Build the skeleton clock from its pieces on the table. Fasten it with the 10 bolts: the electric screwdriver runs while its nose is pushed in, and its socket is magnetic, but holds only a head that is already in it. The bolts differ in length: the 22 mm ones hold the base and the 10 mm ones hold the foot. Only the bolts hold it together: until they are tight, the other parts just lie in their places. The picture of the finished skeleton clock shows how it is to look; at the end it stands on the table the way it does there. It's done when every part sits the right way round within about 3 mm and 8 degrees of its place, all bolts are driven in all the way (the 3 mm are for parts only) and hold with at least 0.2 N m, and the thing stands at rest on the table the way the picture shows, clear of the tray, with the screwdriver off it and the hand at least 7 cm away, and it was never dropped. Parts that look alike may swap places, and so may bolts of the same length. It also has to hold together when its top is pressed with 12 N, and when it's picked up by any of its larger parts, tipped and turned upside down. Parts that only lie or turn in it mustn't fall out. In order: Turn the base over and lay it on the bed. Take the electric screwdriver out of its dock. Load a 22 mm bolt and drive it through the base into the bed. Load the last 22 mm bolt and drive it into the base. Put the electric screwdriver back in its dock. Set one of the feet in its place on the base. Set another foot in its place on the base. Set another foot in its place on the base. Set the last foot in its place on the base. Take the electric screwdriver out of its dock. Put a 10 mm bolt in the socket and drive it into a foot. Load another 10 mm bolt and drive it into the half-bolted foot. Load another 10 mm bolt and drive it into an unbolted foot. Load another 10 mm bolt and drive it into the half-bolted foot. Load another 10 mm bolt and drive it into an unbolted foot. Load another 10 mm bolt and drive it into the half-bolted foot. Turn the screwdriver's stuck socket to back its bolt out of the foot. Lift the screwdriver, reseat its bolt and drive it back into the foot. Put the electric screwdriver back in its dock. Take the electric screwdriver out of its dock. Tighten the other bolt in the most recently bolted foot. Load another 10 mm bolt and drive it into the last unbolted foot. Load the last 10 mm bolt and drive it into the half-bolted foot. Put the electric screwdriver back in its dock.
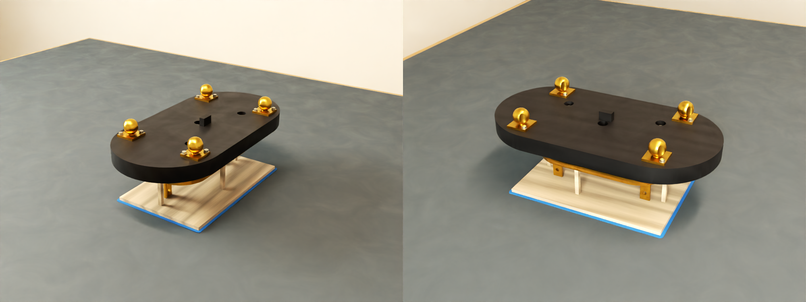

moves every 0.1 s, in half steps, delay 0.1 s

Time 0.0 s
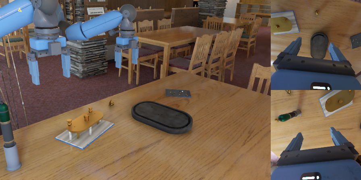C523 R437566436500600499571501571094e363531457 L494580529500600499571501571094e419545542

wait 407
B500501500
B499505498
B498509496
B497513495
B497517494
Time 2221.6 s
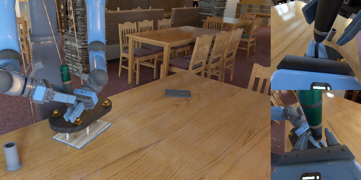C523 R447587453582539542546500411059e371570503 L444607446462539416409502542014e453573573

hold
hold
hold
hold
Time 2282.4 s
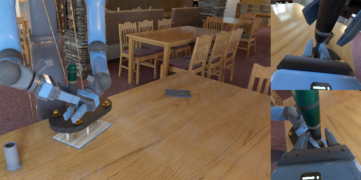C523 R450588453576550541545505411059e374570502 L444607446458531415410491542024e454573572

hold
hold
hold
L500498500500500500504
L503498506
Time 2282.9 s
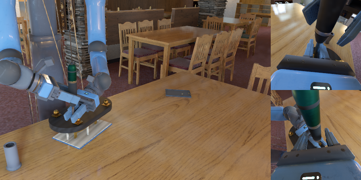C523 R450588453576550541545505411059e374570502 L444607446458531415410491542020e454573572

L506496513500500500508
L509494519
L509492519500500500505
L509492519
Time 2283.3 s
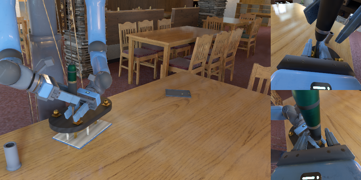C523 R450588453576550541545505411059e374570502 L446606448458531415410491542028e454573575

L509490519498500500510
L514490524
L517490530500500500507
L515486530
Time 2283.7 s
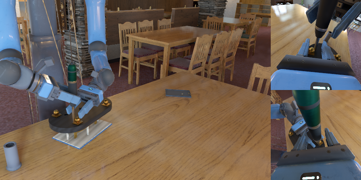C523 R450588453576550541545505411059e374570502 L448604453458531415410491542043e453574579

L514488528
L509490519
L503496508
hold
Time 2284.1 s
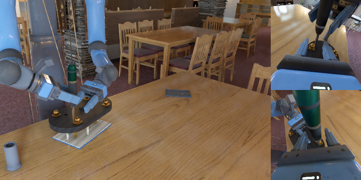C523 R450588453576550541545505411059e374570502 L451602459458531415410491542050e452574584

hold
hold
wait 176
R498500500502500500500
R498500498504500499500
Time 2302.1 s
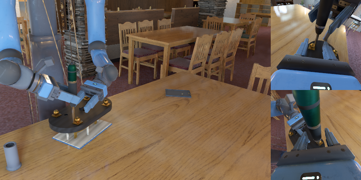C523 R450588453576550541545505411059e374570502 L451601459458531415410491542050e452574584

R499498496504500499500
R499498496504500499500
hold
R502498500502500500500
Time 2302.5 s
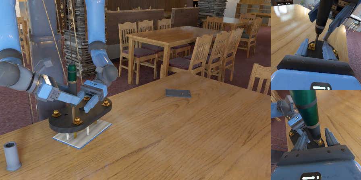C523 R450588453576549543545508411059e374569501 L451601459458531415410491542050e452574584

R502498502502500500460
R500498502500500500460
R500500500500500500460
R500500500
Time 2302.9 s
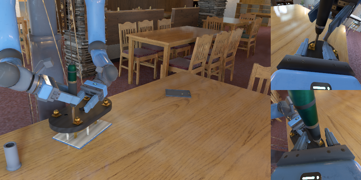C523 R450588453576548543545509411059e374569500 L451601459458531415410491542050e452574584

R500500500500500500460
R498498500500500500490
R498498500500500500490
R498498500500500500490
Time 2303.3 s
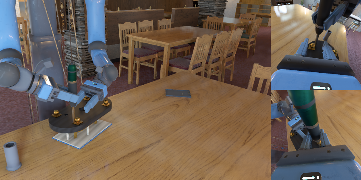C523 R450588453576548543545509411030e374569500 L451602459458531415410491542050e452574584

hold
hold
hold
hold
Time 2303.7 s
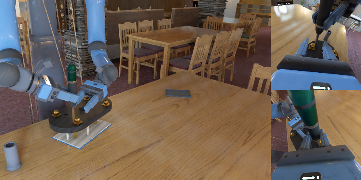C523 R450588453576548543545509411030e374569500 L451601459458531415410491542050e452574584

R500500502
hold
hold
R500500500
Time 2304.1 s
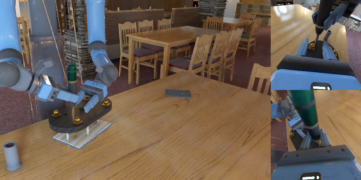C523 R450588453576548543545508411030e374569500 L451601459458531415410491542050e452574584

hold
hold
hold
hold
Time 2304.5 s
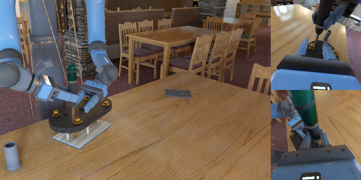C523 R450588453576548543545509411030e374569500 L451601459458531415410491542050e452574584

hold
hold
hold
hold
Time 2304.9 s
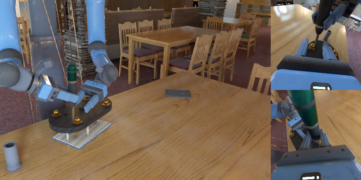C523 R450588453576548543545509411030e374569500 L451601459458531415410491542050e452574584

hold
hold
hold
hold
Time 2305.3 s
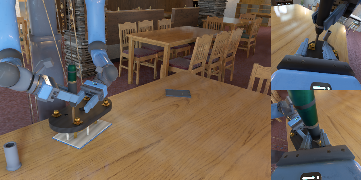C523 R450588453576548543545508411030e374569500 L451601459458531415410491542050e452574584

hold
hold
hold
hold
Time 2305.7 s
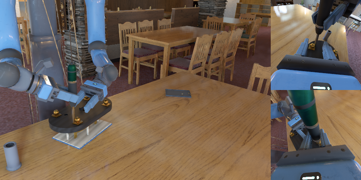C523 R450588453576548543545508411030e374569500 L451601459458531415410491542050e452574584

R498498500
hold
hold
hold
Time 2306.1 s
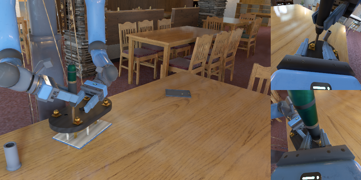C523 R450588453576548543545509411030e374569500 L451602459458531415410491542050e452574584

hold
hold
hold
hold
